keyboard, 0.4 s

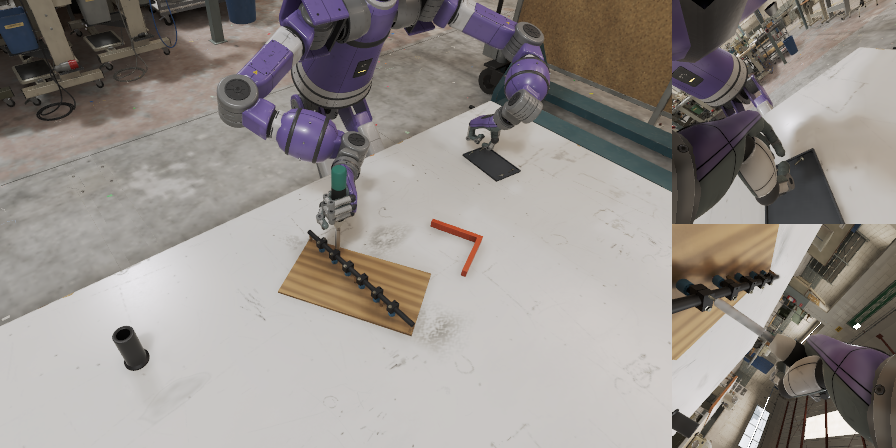R -42 655 701, -77 3 -63, 64 3 -77, 0, tips 35 64 103, 20 37 68, 5 36 68, -10 34 61. L 443 812 1191, -1 100 2, 61 2 -79, 2, tips 17 -34 106, 18 -60 108, 6 -44 74, -10 -40 66. Base. Camera 1596, 0 69 72, 100 -1 0

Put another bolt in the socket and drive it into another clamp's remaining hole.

R> a1 f5 middle 1 0 0 L> x1
